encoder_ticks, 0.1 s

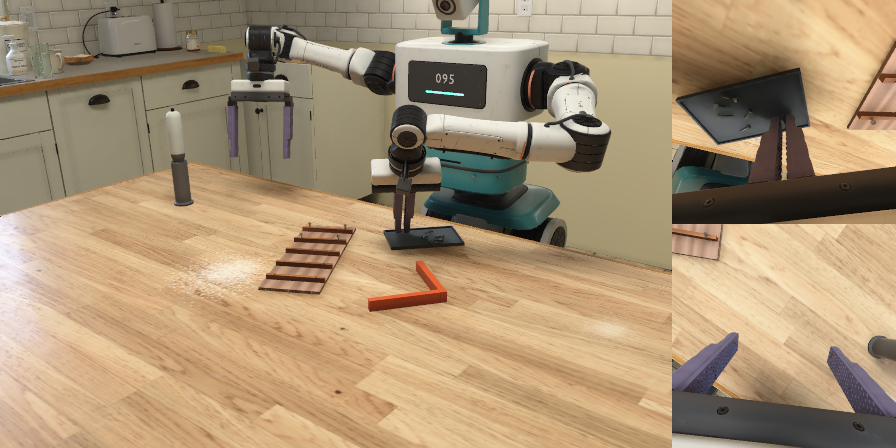R joints 136 73 -121 116 -76 83 13, 424 -328 889, 21 11 -97, 46 -89 0, 117. L joints 79 31 -77 90 -72 93 99, 410 67 790, -35 -30 -89, 64 -77 0, 6. Torso joints 206. Base. Camera 1455 799 1275, -71 -62 -35, -65 76 -3
3596,2882,669,3369,1182,2995,2197,117,2950,2399,1175,3067,1232,3112,3179,6,206,0,0,2048

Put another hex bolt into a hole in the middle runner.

3596,2882,669,3369,1182,2995,2197,117,2941,2399,1171,3063,1229,3107,3172,6,206,0,0,2048
